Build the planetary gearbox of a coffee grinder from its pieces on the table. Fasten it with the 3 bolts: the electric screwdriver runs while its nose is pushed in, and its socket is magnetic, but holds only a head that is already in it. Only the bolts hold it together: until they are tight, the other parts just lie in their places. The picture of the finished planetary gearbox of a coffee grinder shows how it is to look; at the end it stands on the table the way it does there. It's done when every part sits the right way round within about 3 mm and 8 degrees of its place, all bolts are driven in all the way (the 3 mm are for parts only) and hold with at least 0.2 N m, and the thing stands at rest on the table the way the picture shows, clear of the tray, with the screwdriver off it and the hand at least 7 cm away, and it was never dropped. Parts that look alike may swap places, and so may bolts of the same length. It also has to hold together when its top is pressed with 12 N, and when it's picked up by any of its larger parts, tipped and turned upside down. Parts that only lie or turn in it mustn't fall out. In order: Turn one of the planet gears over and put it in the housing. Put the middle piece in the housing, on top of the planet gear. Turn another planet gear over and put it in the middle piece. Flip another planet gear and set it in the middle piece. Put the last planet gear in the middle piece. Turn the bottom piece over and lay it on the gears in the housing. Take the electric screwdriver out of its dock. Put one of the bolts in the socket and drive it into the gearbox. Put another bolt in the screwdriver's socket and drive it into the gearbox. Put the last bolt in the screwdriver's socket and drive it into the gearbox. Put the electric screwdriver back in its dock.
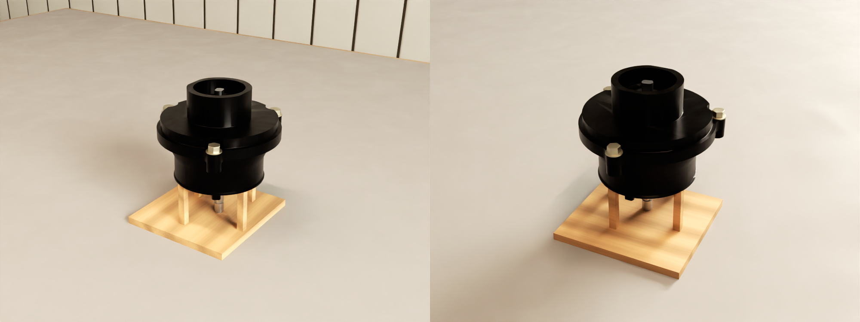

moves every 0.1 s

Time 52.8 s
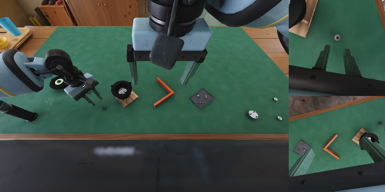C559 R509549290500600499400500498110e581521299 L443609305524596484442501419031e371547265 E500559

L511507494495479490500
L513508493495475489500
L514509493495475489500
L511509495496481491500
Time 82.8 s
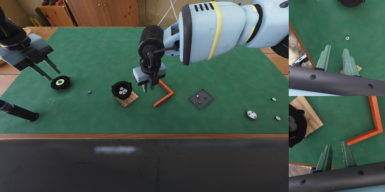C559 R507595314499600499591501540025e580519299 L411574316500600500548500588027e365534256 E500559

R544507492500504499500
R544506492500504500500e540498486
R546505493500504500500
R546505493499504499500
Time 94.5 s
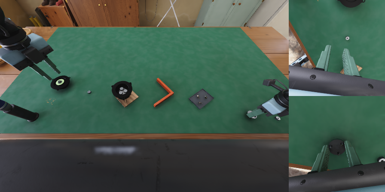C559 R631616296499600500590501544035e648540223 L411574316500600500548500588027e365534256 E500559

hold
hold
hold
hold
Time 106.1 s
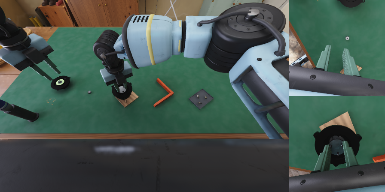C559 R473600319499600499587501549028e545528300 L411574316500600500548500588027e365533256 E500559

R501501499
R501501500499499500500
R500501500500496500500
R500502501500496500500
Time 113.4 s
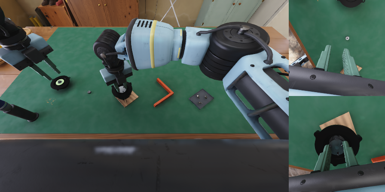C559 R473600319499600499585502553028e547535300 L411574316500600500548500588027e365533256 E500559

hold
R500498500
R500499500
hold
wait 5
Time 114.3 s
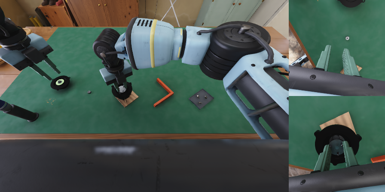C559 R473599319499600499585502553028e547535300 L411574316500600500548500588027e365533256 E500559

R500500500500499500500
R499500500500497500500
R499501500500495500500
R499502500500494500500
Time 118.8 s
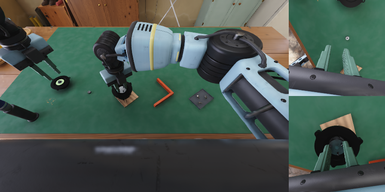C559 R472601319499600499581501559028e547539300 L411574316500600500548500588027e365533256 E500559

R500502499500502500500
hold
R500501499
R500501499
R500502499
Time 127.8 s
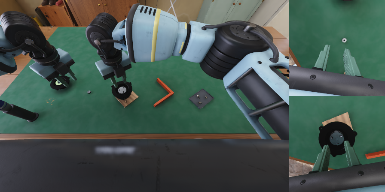C559 R473590319499600499582501558033e548535300 L419590319489599505548500588031e368538262 E500559

L520541507505500507500e515512519
L519538507505500507500
L517533507504500506500
L514527506503500505500
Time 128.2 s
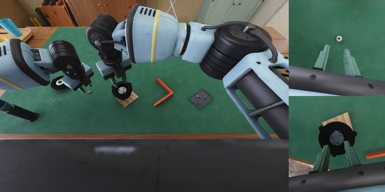C559 R473590319499600499582501558033e548535300 L427607323479597511548500588031e375544271 E500559

L509518504502500503500
L505509502
hold
hold
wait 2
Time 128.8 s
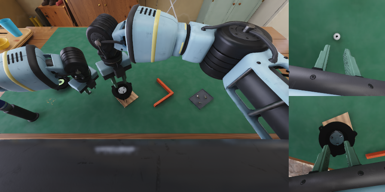C559 R473590319499600499582501558033e548535300 L429610324478597512548500588031e378547273 E500559

hold
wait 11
L500500501500500501500
L496503502502500504500
L492505503504500507500
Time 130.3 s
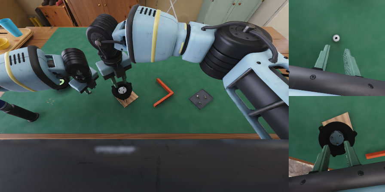C559 R473590319499600499582501558033e548535300 L427611324474595514548500588031e378547274 E500559

L486509505506500511500
L482511507508500514500
L485512506507500512500
L491511504505500507500
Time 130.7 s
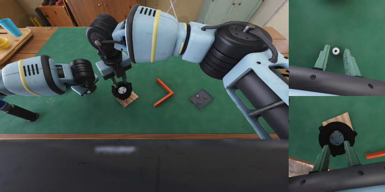C559 R473590319499600499582501558033e548535300 L421616327458588523548500588031e380549275 E500559

L495509502502500504500
L498506501
L500504500e500498501
L500503500
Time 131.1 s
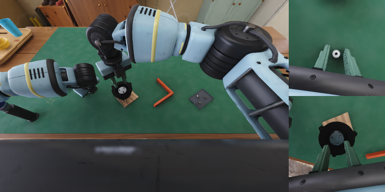C559 R473590319499600499582501558033e548535300 L420618327456587524548500588031e381550275 E500559

L500502500
hold
hold
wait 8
L500500500501500500495
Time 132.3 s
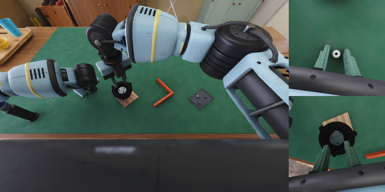C559 R473590319499600499582501558033e548535300 L420619327456587524548500588031e381550276 E500559

hold
L500500500500500500495
L500500500500500500495
L500500500500500500495
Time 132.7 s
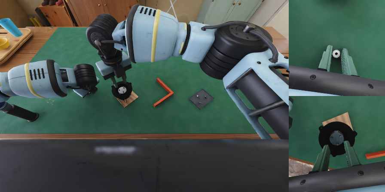C559 R473590319499600499582501558033e548535300 L420619327456586524548500588019e381550275 E500559

L500500500500500500495
L500500500500500500495
hold
hold
L500500500500500500495
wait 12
R503500500500499502500 L500498500
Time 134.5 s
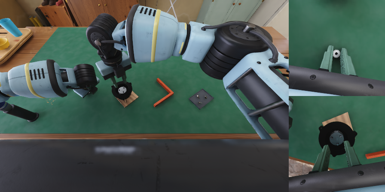C559 R473590319499600499581501558033e548535300 L420619327456586524548500588017e381550275 E500559

R507500500501499504500 L500494500
R515499500502498509500 L501487500500501499500
R522498499504497514500 L503480500500501498500
R531497498506496518500 L507473500500502496500
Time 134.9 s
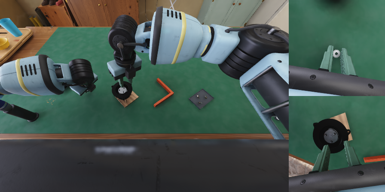C559 R481589319483598504578511561033e562537302 L421612327458587525549498587017e380548275 E500559

R537497496507495521496 L512467500501504492500
R540497495507495523500 L519464500502506488500
R540496495508495523500 L526463501502507485500e492484494
R540495496509495523506 L533465501502508482500
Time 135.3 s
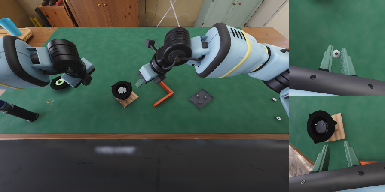C559 R498587317450586512566529569033e596545295 L431595327479593531556485582017e376541272 E500559

R541493496509495523500e570519455 L538467499503508481500
R541492497509495523500 L542471499503509481500
R540493497510495523500 L544474500503509481500
R538494497509496521500 L544479500503508482500
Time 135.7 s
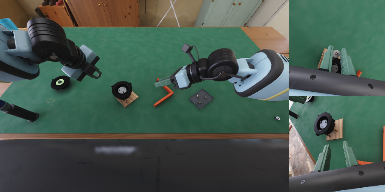C559 R516584316423561519549539578029e624553274 L449583327510593537559465573017e375539272 E500559

R536494497509497520500 L542482500503507484500
R534495497509498519500e526513452 L539485500503507485500e505501506
R532495498508499517500 L537487500503507485500
R530495498508499516500 L536488499503506486500
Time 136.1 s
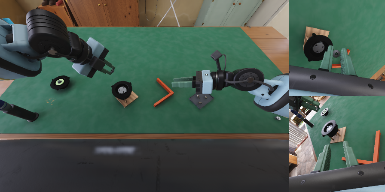C559 R531581316409535523537540584029e637557253 L467577327534586539556449565017e378540274 E500559

R530494498508498516500 L537490499503506486500
R531494498508498516500 L540490500503507485500
R530493498509499517500 L544490500504508484500e511510509
R526494498508499515500 L548490499505508483500
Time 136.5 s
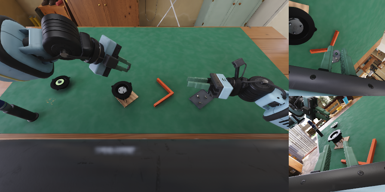C559 R545579315404509525526537589029e641563239 L485572327556573538549433555017e382544278 E500559

R521495498506499511500 L551490497504508481500
R513497499504500507500 L552492496504508481500e519521511
R506499500502500504500 L551494496505508481500
L552495497505508481500
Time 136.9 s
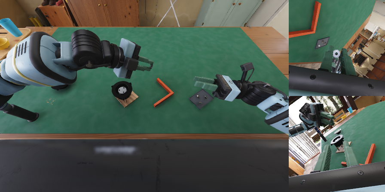C559 R550578315403499525523535591029e641565235 L508569326579551534534418545017e391553283 E500559

R500500500 L551496497505508480500e528529509
L550499497505508481500
L548503497505507483500e532528505
L544503495504505486500
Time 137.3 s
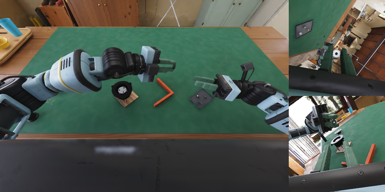C559 R550577315403499524523535591029e641566235 L530569325593526527515408536017e404566287 E500559

L538503494503504489500
L529503494502502494500
L521502495501501497500e519510501
L514501496
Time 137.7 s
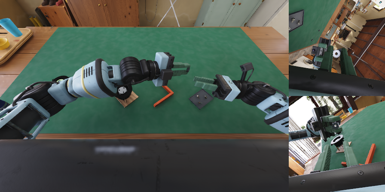C559 R550578315403499524523535591029e641566235 L542570323595517525508406533017e416573288 E500559

L508501497
hold
hold
hold
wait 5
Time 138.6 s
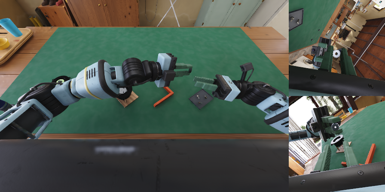C559 R550578315403499524523535591029e641566235 L543570322595517525508406533017e418575288 E500559

R499497502
R498493505
R497488508
R496484510
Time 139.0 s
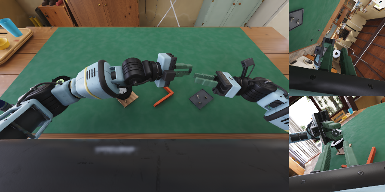C559 R549574317403499524522535591029e640566236 L543570323595517525508406533017e418575288 E500559

R495484510
R493488508
R493494505
R494498502
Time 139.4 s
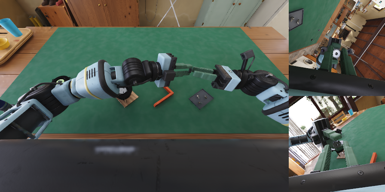C559 R546570320403499524522535591029e639566240 L543570322595517525508406533017e418575288 E500559

R495499501
R496500501
R497501501
R498501500
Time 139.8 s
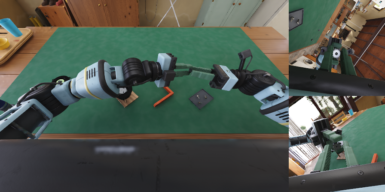C559 R544570320403499524523535591029e639567241 L543570322595517525508406533017e418575288 E500559

hold
R499500500
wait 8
R500500501
R499500501
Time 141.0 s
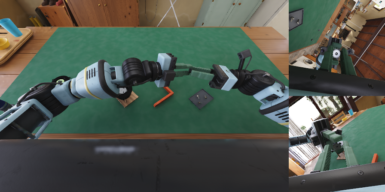C559 R544570321403499524523535591029e638567242 L543570323595517525508406533017e418575288 E500559

hold
hold
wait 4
R500500500500500500495
hold
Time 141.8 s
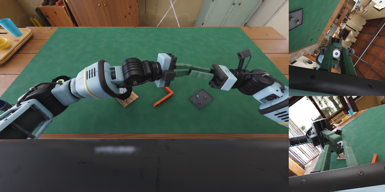C559 R543570321403499524523535591026e638567242 L543570322595517525508406533017e418575288 E500559

R500500500500500500495
R500500500500500500495
R500500500500500500495
R500500500500500500495
